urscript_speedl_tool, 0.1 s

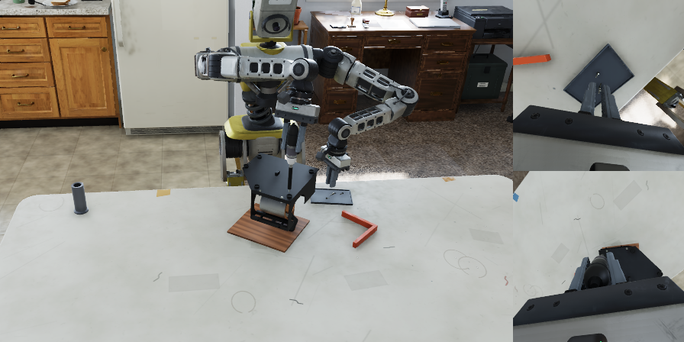R 116 676 1330, -13 95 -30, -92 0 39, 30. L 289 966 1634, -4 100 3, -51 -5 86, 12. Base. Camera 1037, 1 49 87, 100 -3 0

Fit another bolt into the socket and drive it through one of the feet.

speedl(in_tool([0.000, 0.000, 0.000, 0.00, 0.00, 0.00]), a=5) # right
rq_move(255) # right
speedl(in_tool([0.003, -0.002, 0.084, 0.07, -0.15, -0.06]), a=5) # left
rq_move(227) # left
set_base([0.000, 0.000, 0.00])
